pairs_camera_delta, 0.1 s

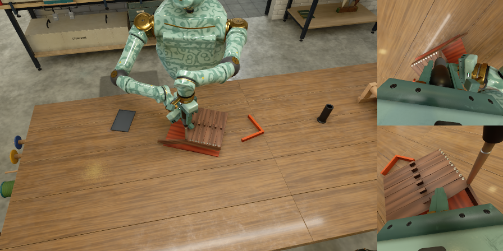R 12 4 1271, 65 72 23, -53 65 -55, 0. L -12 -30 1124, 0 64 76, -56 -63 53, 34. Base. Camera 1068, 0 -64 -77

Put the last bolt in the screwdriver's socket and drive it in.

R: position x=+0 y=+0 z=+0 rotation rx=+0.0 ry=+0.0 rz=+0.0 grip=+2 | L: position x=+1 y=+0 z=-2 rotation rx=+0.1 ry=-0.2 rz=+0.2 grip=-34 | base forward=+0 left=+0 turn_left=+0.0
